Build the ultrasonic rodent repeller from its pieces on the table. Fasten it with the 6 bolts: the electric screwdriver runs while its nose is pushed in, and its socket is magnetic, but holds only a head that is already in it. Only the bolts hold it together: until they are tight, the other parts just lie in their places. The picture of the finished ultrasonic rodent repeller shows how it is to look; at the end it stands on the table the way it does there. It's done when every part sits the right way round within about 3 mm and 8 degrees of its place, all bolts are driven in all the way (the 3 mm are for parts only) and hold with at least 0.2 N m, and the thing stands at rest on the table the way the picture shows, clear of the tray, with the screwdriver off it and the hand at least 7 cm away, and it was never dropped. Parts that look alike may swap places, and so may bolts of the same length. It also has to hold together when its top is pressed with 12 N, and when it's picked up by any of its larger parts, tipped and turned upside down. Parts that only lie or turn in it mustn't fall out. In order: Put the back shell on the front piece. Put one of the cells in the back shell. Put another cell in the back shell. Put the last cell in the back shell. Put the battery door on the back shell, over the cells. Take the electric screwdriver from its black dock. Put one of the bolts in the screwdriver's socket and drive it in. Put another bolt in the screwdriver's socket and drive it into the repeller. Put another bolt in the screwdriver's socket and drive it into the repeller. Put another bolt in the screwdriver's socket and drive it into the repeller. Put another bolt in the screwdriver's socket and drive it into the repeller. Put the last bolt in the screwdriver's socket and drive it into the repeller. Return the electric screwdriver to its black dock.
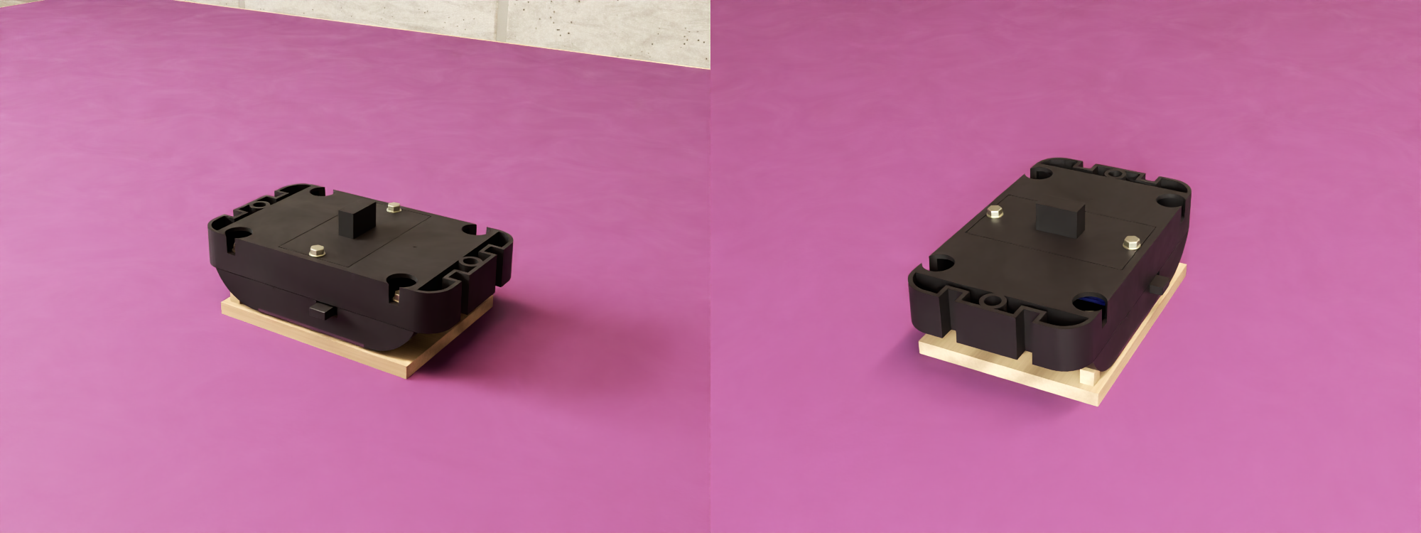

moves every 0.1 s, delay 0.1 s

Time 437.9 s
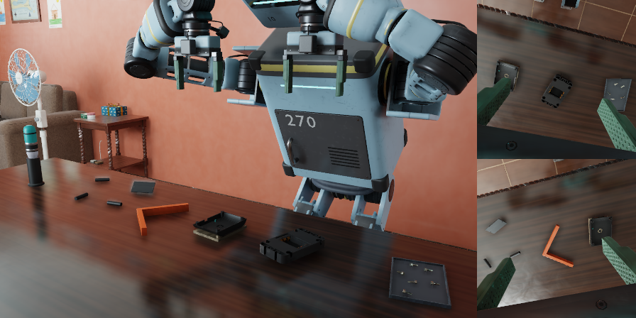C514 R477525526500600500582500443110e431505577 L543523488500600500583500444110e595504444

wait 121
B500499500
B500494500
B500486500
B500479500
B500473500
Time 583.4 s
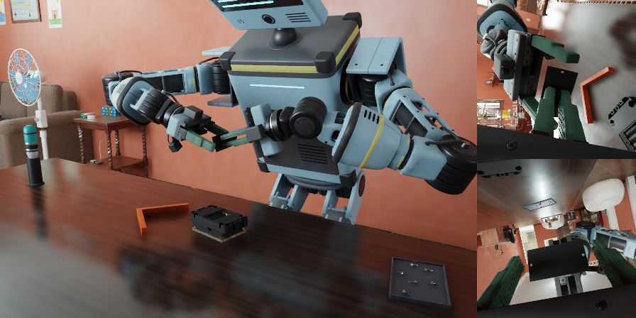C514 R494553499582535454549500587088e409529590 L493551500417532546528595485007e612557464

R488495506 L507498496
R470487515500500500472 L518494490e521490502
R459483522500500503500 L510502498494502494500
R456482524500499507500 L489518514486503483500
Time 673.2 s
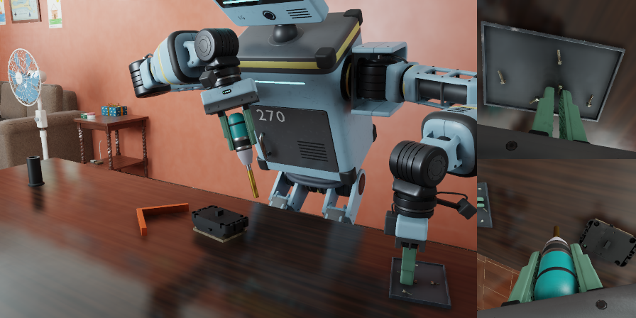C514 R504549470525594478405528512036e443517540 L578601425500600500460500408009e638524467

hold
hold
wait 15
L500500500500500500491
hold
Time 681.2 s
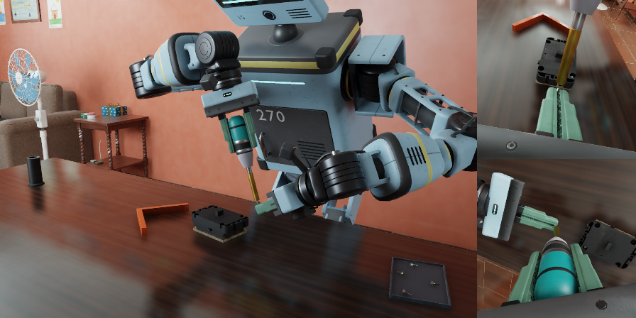C514 R505551469525594478405528512036e444518540 L513580462437550559569500573002e617544462

R501502500
R501502499
R500499500 L500499500
hold
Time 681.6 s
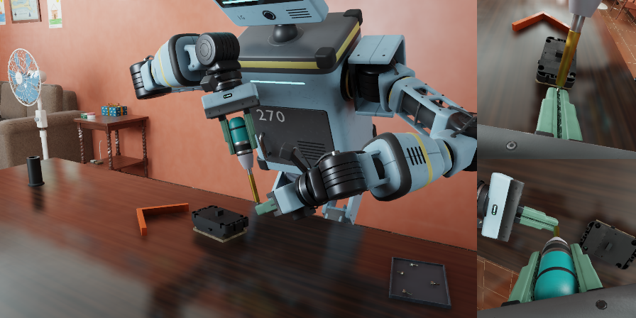C514 R505551469525594478405528512036e444518539 L513580462437551559569500573002e617544462

hold
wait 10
R501500499
R501501499
hold
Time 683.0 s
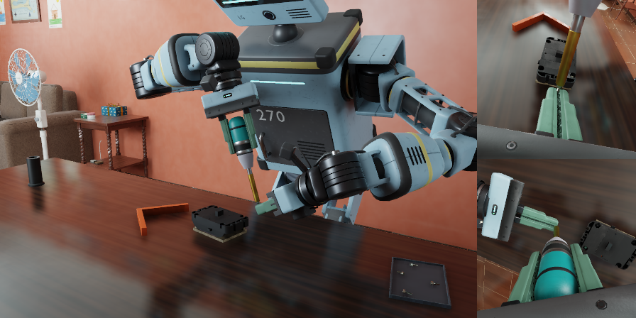C514 R505551469525594478405528512036e444518539 L513580462437550559569500573002e617544462

hold
R501500499
hold
R502500499
hold
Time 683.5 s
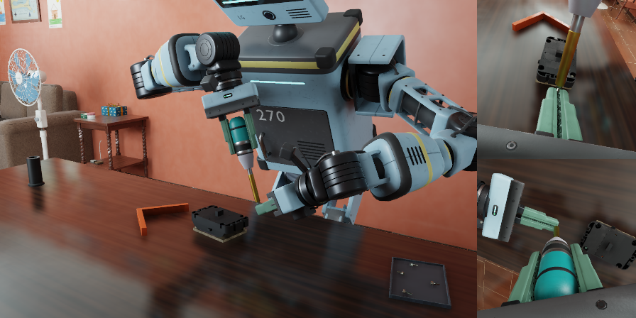C514 R505551469525594479405528512036e444518539 L513580462437551559569500573002e617544462

hold
R501500501499500499500
hold
R500501501
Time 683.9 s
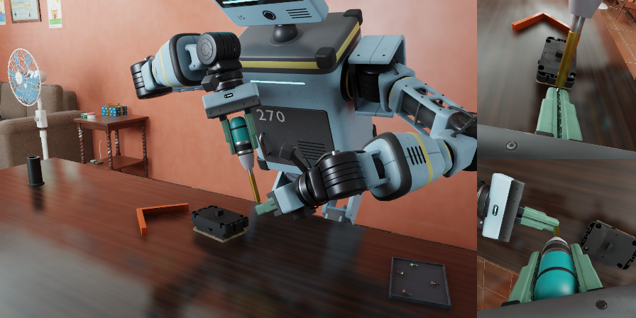C514 R505551469525594478405528512036e444518539 L513580462437551559569500573002e617544462

hold
R499501500
R499500499
hold
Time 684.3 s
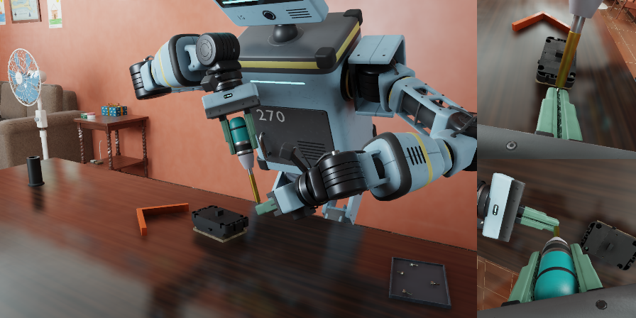C514 R505551469525594478405528512036e444518540 L513580462437551559569500573002e617544462

R501500499
hold
hold
R501500500502507498500
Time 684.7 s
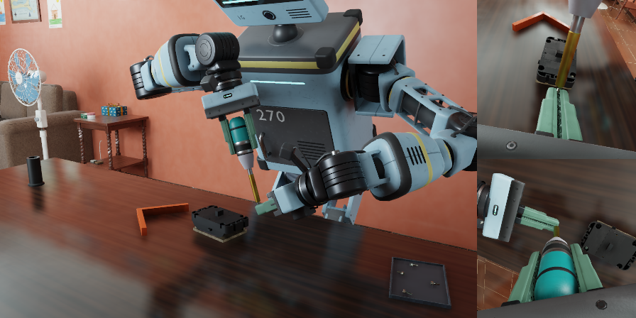C514 R505551469525594478405528512036e444518539 L513580462437551559569500573002e617544462

R501500500506522494500
R501500500509535491500
R501501500510540490500
R501501500510541490500
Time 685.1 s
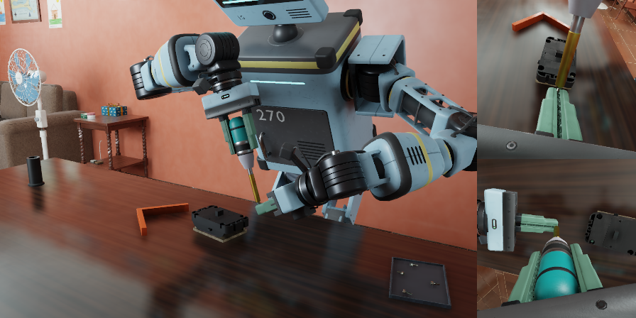C514 R505551469525594478411532533036e444518539 L513580462437551559569500573002e617544462

R500501500511542489500
R500500500510540489500
R500500500509536491500
R501500499507526494500
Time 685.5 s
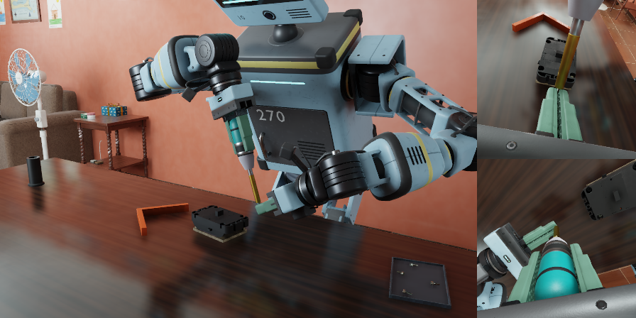C514 R505552469526594477460532586036e444520540 L513580462437550559569500573002e617544462

R501501499502509498500
R501501500499498500500
R500501500
hold
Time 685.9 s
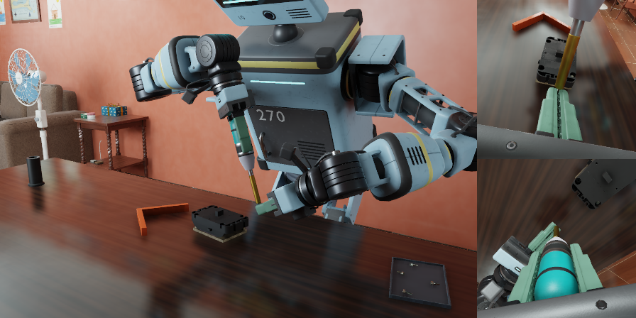C514 R505552469526594477479529593036e444520540 L513580462437551559569500573001e617544462

hold
hold
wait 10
L500500501500500500514
L500500501500500500511
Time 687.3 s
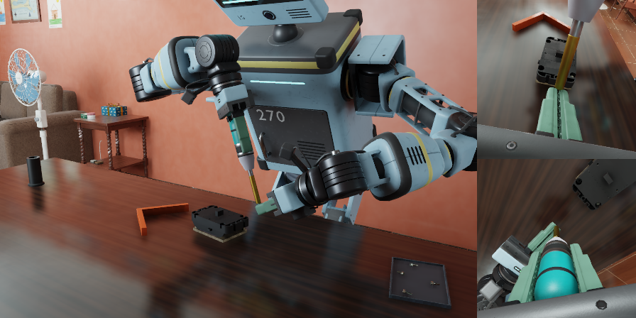C514 R505552469526594477478529593036e444520540 L513580462437551559569500573001e617544462

L500500500
hold
R499497501 L500500500500500500540
R495490504502501502500 L500500500500500500540
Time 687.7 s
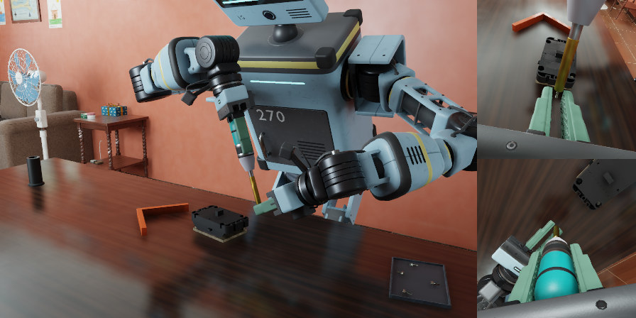C514 R505552469526594477478529593036e444520540 L513580462437551559569500573012e617544462

R489485508504501504500 L500500500500500500540
R478488514507501507500 L500500500500500500540
R467496519509502509500 L499501502500500500540
R462504521509503509500 L494503507500500500534
